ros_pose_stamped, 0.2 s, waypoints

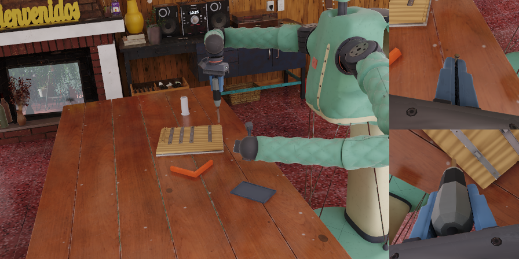R 575 -172 1022, 0 0 -100, 70 -71 0, 34. L 558 223 885, -18 -87 -46, -92 31 -24, 2. Camera 1000 1741 1659, -14 -91 -39, -98 19 -8
right_pose: {position: {x: 0.5753, y: -0.1723, z: 1.0217}, orientation: {x: -0.924, y: -0.381, z: -0.001, w: 0.001}}
right_gripper: {position: 0.0337}
left_pose: {position: {x: 0.5580, y: 0.2225, z: 0.8851}, orientation: {x: 0.444, y: -0.729, z: 0.383, w: 0.354}}
left_gripper: {position: 0.0018}

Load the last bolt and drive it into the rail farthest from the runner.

right_pose: {position: {x: 0.5750, y: -0.1211, z: 1.0317}, orientation: {x: -0.924, y: -0.382, z: 0.002, w: -0.002}}
right_gripper: {position: 0.0000}
left_pose: {position: {x: 0.5493, y: 0.2040, z: 0.9001}, orientation: {x: 0.479, y: -0.624, z: 0.413, w: 0.459}}
left_gripper: {position: 0.0004}
